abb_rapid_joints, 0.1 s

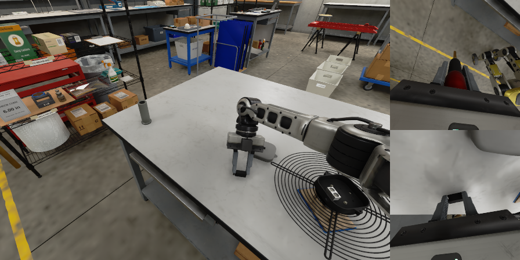R joints 72 17 -86 45 -82 100 38, 476 -155 780, -50 8 -86, -16 -99 0, 33. L joints 102 77 -79 95 -85 112 -7, 391 442 1044, 1 0 -100, -43 -90 0, 35. Torso joints 365. Base. Head 0 40. Camera 125 0 1248, 77 0 -64, 0 -100 0
T_ROB_R: MoveAbsJ [72.0,17.0,-86.4,45.4,-82.4,100.5,37.9], vmax, fine, tool0;
T_ROB_R: g_MoveTo 33.4;
T_ROB_L: MoveAbsJ [101.9,77.3,-78.6,94.9,-85.4,112.2,-6.7], vmax, fine, tool0;
T_ROB_L: g_MoveTo 34.6;
Set_torso [365.4];
Set_base [0.0,0.0,0.0];
Set_head [0.0,40.0];

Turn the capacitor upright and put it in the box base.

T_ROB_R: MoveAbsJ [73.8,18.7,-85.7,48.9,-81.5,102.3,40.1], vmax, fine, tool0;
T_ROB_R: g_MoveTo 25.4;
T_ROB_L: MoveAbsJ [102.0,77.3,-78.5,94.9,-85.4,112.3,-6.7], vmax, fine, tool0;
T_ROB_L: g_MoveTo 24.7;
Set_head [-0.1,40.0];
